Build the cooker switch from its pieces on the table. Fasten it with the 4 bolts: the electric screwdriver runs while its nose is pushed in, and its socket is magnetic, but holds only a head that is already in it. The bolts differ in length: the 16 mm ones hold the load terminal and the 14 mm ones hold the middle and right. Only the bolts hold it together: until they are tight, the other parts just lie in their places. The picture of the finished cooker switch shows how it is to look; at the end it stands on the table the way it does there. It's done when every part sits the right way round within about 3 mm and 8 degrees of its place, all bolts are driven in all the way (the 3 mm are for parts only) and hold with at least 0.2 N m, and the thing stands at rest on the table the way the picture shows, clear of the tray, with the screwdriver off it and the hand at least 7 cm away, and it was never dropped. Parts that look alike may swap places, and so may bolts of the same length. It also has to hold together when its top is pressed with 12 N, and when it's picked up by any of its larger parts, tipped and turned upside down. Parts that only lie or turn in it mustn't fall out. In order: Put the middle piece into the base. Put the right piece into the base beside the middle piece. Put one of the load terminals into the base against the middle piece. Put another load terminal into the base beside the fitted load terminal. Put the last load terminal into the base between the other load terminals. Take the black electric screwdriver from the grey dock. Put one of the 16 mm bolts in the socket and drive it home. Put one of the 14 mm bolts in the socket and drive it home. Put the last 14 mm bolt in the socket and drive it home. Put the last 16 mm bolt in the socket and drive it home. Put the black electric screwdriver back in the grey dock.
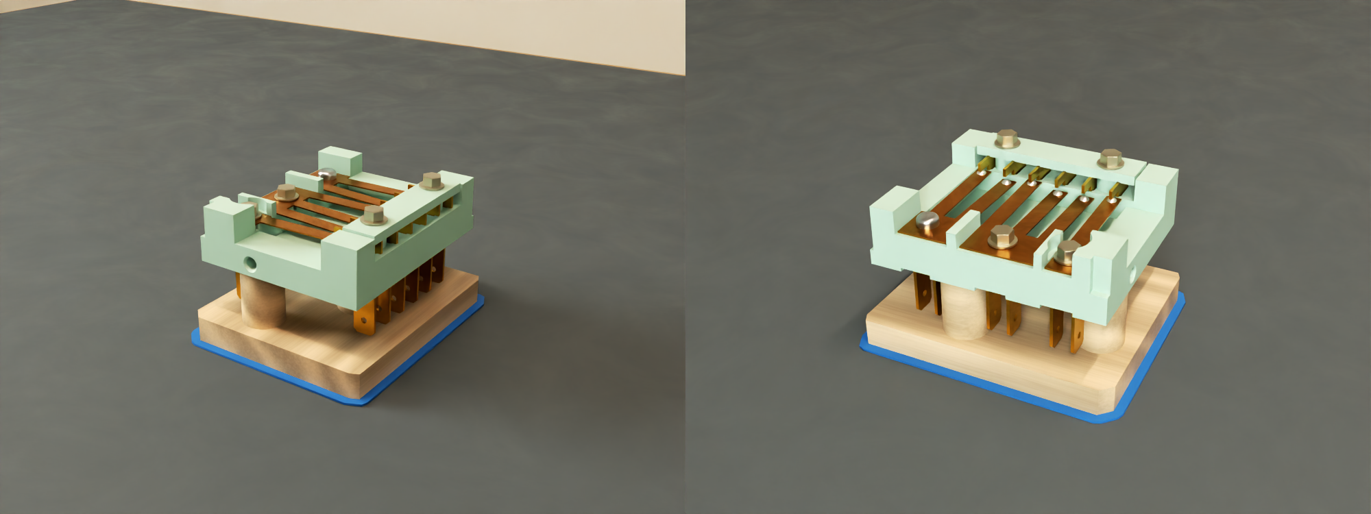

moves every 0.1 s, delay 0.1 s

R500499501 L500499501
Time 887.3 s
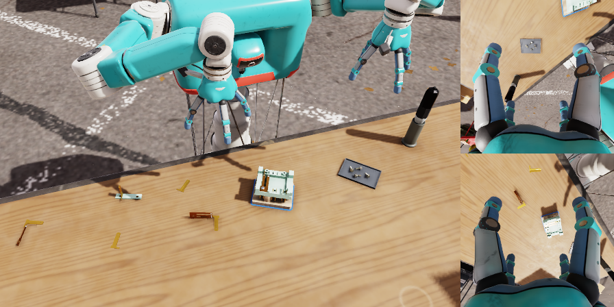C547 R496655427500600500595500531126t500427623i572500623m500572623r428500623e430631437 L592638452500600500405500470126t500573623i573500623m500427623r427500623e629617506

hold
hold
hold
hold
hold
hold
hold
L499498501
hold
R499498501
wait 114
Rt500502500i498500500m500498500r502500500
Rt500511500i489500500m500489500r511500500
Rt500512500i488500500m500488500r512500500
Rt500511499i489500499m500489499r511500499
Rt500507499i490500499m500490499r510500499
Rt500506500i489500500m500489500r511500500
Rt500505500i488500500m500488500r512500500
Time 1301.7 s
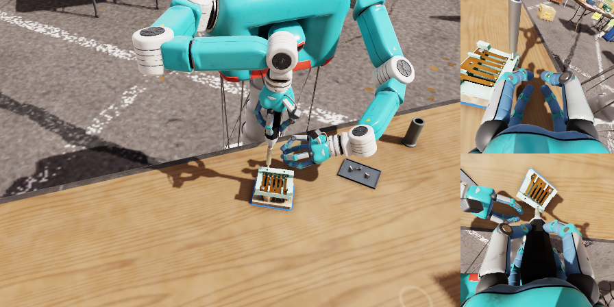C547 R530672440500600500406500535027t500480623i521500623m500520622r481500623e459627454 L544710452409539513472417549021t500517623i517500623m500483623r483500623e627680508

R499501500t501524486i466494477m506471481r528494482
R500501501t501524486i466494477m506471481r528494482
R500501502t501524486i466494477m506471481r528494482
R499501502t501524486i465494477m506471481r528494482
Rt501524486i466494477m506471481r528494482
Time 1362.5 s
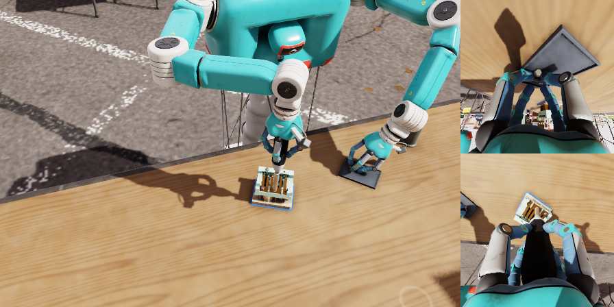C547 R534678423500600500406500535027t500480623i521500623m500520622r481500622e467632452 L599726455452587494571535439018t500515623i516500623m500484623r484500623e652634509

Rt501523486i466499477m505469479r530499480 Lt500501500
Rt501523486i466499477m505469479r530499480 Lt500496501i495500500m500506500r505500500
Rt501523486i466499477m505469479r530499480 L501500501
Rt501523486i466499477m505469479r530499480 L502501502t500496501i495500500m500506500r506500500
Rt501523486i466499477m505469479r530499480 L502501502t500495500i495500500m500506499r506500499
Rt501523486i466499477m505469479r530499480 L502501502t500495500i495500500m500506499r506500499
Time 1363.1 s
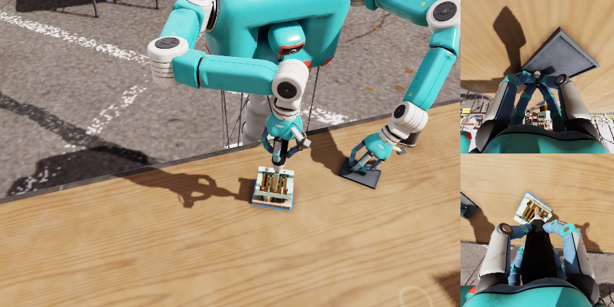C547 R534678423500600500406500535027t500480623i521500623m500520622r481500622e467632452 L600727455452587493571535439008t500510623i512500623m500488624r488500624e652635509

Rt501523486i466499477m505468479r530499480 L502502502t500495500i495500500m500506500r506500500
Rt501523486i466499477m505468479r530499480 Lt500495500i495500500m500505500r505500500
Rt501523486i466499477m505468479r530499480 Li494500499m500500499r501500499
Rt501523486i466499477m505468479r530499480 L501503502500500499500t500490493i486500491m500515490r515500490
Rt501523486i466499477m505468479r530499480 L500503502t500480486i472500480m500529479r529500479
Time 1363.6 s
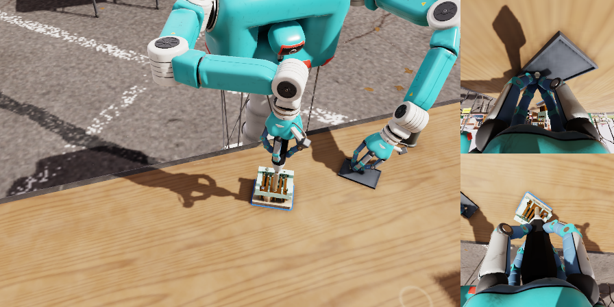C547 R534678423500600500406500535027t500480623i521500623m500520622r481500622e467632452 L600727455452587493571535439000t500506624i508500624m500492625r491500625e652635510

Rt501523486i466499477m505468479r530499480 L500502502t500475480i466500470m500535470r535500470
Rt501523486i466499477m505468479r530499480 L500499502m500533472r534500472
Rt501523486m505468479r530499480 L500496501
Rt501523486m505468479r530499480 L500493501
Rt501523486m505468479 L500490500
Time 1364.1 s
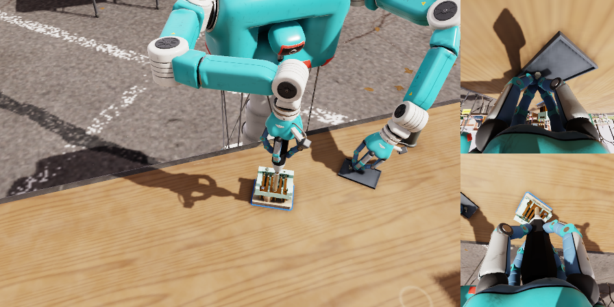C547 R534679423500600500406500535027t500480623i521500623m500520622r481500622e468632452 L600726455453588493571534439000t500504623i507500623m500496623r494500623e652634510

Rt501523487m505468479 L500486500
Rt501523487m505468479 L500484500
Rt501523487m505468479 L500489501
Rt501523486m505468479
Rt501523486m505468479
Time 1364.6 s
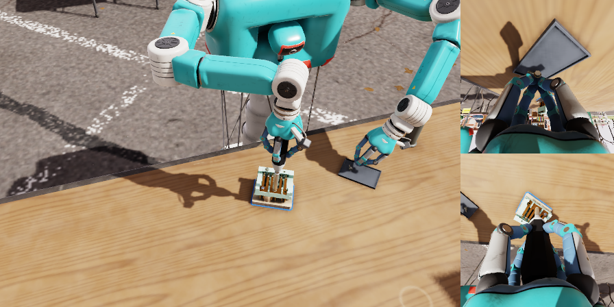C547 R534678423500600500406500535027t500480623i521500623m500520622r481500622e467632452 L600721455452588493572534439000t500504623i506500623m500495623r494500623e652630510

Rt501523487m505468479
Rt501523487m505468479
Rt501523487m505468479
Rt501523487m505468479
Rt501523487m505468479
Rt501523487m505468479
Rt501523487m505468479
Rt501523487m505468479
Rt501523487m505468479
Rt501523487m505468479
Rt501523487m505468479
Rt501523487m505468479
Rt501523487m505468479
Rt501523487m505468479
Rt501523487m505468479
Rt501523487m505468479
Rt501523487m505468479
Rt501523487m505468479
Rt501523487m505468479
Rt501523487m505468479
Rt501523487m505468479
Rt501523487m505468479
Rt501523487m505468479
Rt501523487m505468479
Rt501523487m505468479
Rt501523487m505468479
Rt501523487m505468479
Rt501523487m505468479
Rt501523487m505468479
Rt501523487m505468479
Rt501523487m505468479
Rt501523487m505468479
Rt501523487m505468479
Rt501523487m505468479
Rt501523487m505468479
Rt501523487m505468479
Rt501523487m505468479
Rt501523487m505468479
Rt501523487m505468479
Rt501523487m505468479
R500496502t501523487m505468479 L498498501499502500500
R500493502500500499500t501523487m505468479 L497498500496506500500
R503488505500500497500t501523487m505468479 L494497499492512500500e499501499
R507483509501500495500t501523487m505468479 L491494498488518500500
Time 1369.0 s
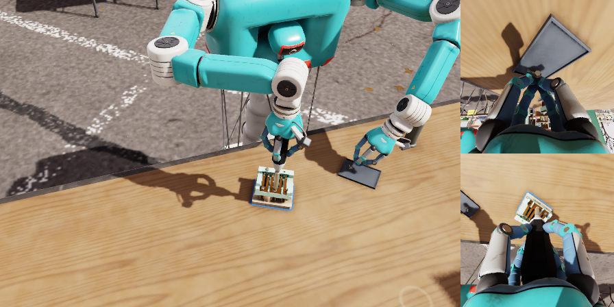C547 R534677424501600500406501535027t500480623i521500623m500520622r481500622e467632452 L600721455452587493567531433000t500504623i506500623m500495623r494500623e652631510

R513479515503500491500t501523487m505468479 L488493496484524500500
R518476520504500487500t501523487m505468479 L487495496482529500500
R521476522504500486500t501523487m505468479 L486492495479532499500
R521480523504500486500t501523487m505468479 L485491496478532499500
R519485520504500488500t501523487m505468479 L484491495477532499500
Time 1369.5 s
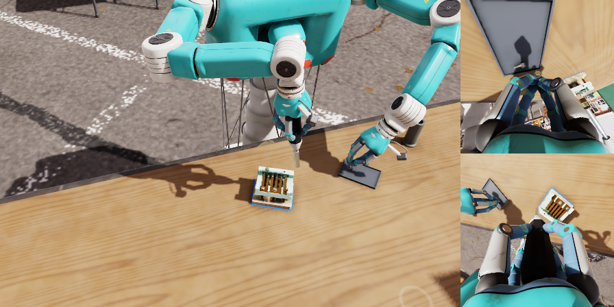C547 R544667433521598506408518536027t500480623i521500623m500520622r481500622e465630452 L593718452448585490524503403000t500504623i506500623m500495623r494500623e653634510

R514492514503501491500t501523487m505468479 L484492495477532498500
R509497508502500494500t501523487m505468479 L485492495477531498500
R504501504t501523487m505468479 L485492496477531498500
R502501502500500499500t501523487m505468479 L485492495477531498500
Rt501523487m505468479 L485493495476531497500
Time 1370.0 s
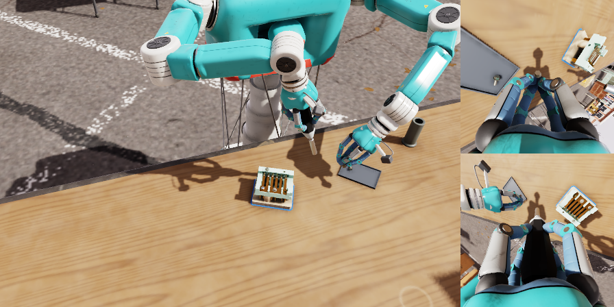C547 R550665438533594510411527537027t500480623i521500623m500520622r481500622e464632452 L584714449444581486465462414000t500504623i506500623m500495623r494500623e653640510

Rt501523487m505468479 L485493495476530497500
Rt501523487m505468479 L485492496476530497500
Rt501523487m505468479 L485492496475530497500
Rt501523487m505468479 L485492496474529496500
Rt501523487m505468479 L485493496474529496500
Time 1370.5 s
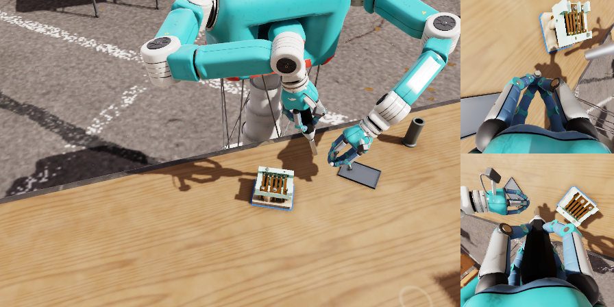C547 R550666438533594510411527537027t500480623i521500623m500520622r481500622e464632452 L576710445440578483427437471000t500504623i506500623m500495623r494500623e651646509

Rt501523487m505468479 L485493495474529496500
Rt501523487m505468479 L486493496476527496500
Rt501523487m505468479 L488493497479524496500
Rt501523487m505468479 L491494497483518496500
Rt501523487m505468479 L493495498488512498500
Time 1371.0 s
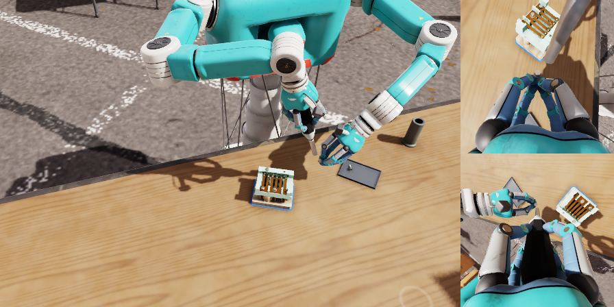C547 R550666438533594510411527537027t500480623i521500623m500520622r481500622e464632452 L569707443436575480425445536000t500504623i506500623m500495623r494500623e648651508

Rt501523487m505468479 L496497500493507499500
Rt501523487m505468479 L499498501
Rt501523487m505468479
Rt501523487m505468479 L500498501500500500500
Rt501523487m505468479
Rt501523487m505468479
Rt501523487m505468479
